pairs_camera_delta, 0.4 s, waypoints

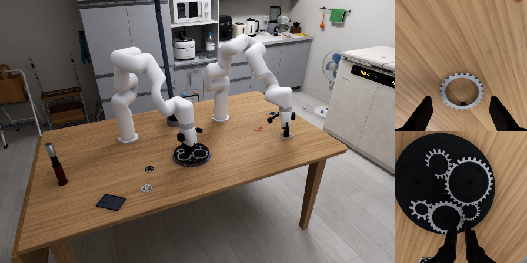R -52 100 1420, 3 85 52, 71 35 -61, 14. L 549 -5 1641, 16 85 50, 14 -52 84, 89. Camera 902, -3 -86 -52

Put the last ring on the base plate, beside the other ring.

R: rotation rx=+0.0 ry=-0.1 rz=+0.1 | L: position x=+3 y=+21 z=+14 rotation rx=+0.4 ry=-0.3 rz=+0.5
